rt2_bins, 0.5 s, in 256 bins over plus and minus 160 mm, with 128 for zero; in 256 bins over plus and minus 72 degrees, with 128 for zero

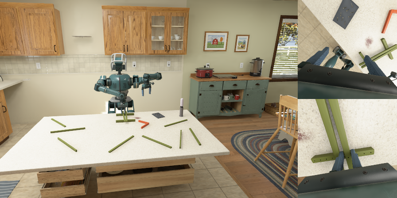R 458 34 800, 0 0 -100, 7 -100 0, 23. L 428 309 1009, -1 0 -100, 66 -75 0, 110. Base. Camera 2493 57 1568, -95 13 -29, 13 99 0

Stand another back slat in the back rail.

0 132 125 133 154 130 122 202 128 128 128 128 128 128 0 128 128 128
